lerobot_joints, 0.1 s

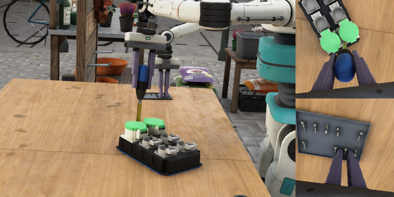R joints 63 49 -84 72 88 -70 -88, 497 -326 777, -5 17 -99, -95 -30 0, 11. L joints 88 35 -91 84 80 -98 -16, 528 244 963, 1 21 -98, 91 41 10, 36. Torso joints 409. Base. Camera 337 1789 1363, 10 -96 -27, -99 -12 6
{"right_j1.pos": 62.6, "right_j2.pos": 49.2, "right_j3.pos": -83.7, "right_j4.pos": 71.6, "right_j5.pos": 87.9, "right_j6.pos": -69.8, "right_j7.pos": -87.5, "right_grip.pos": 9, "left_j1.pos": 88.3, "left_j2.pos": 34.9, "left_j3.pos": -90.5, "left_j4.pos": 84.1, "left_j5.pos": 80.3, "left_j6.pos": -97.6, "left_j7.pos": -16.3, "left_grip.pos": 28, "t1.pos": 408.7, "forward.pos": 0.0, "left.pos": 0.0, "turn_left.pos": 0.0}

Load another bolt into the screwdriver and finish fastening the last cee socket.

{"right_j1.pos": 62.5, "right_j2.pos": 49.4, "right_j3.pos": -83.8, "right_j4.pos": 71.8, "right_j5.pos": 87.8, "right_j6.pos": -69.6, "right_j7.pos": -87.4, "right_grip.pos": 0, "left_j1.pos": 88.1, "left_j2.pos": 36.1, "left_j3.pos": -89.7, "left_j4.pos": 84.3, "left_j5.pos": 81.0, "left_j6.pos": -96.9, "left_j7.pos": -17.2, "left_grip.pos": 0, "t1.pos": 408.5, "forward.pos": -0.1, "left.pos": 0.0, "turn_left.pos": 0.0}
